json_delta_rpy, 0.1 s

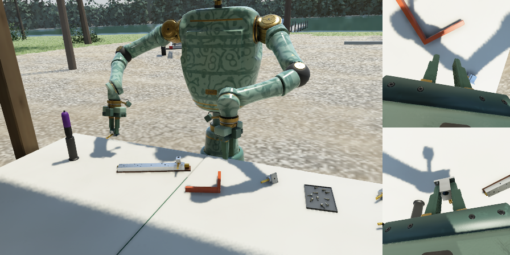R 380 -421 110, 24 3 -97, 2 100 3, 19. L 472 195 131, 1 0 -100, -94 35 -1, 28. Base. Camera 1419 505 618, -84 -41 -35, -42 91 -4

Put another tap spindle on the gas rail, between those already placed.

{"right": {"position": {"x": 1.2, "y": 11.2, "z": 1.7}, "rotation": {"roll": -0.2, "pitch": -0.8, "yaw": 3.9}, "grip": 0.00}}
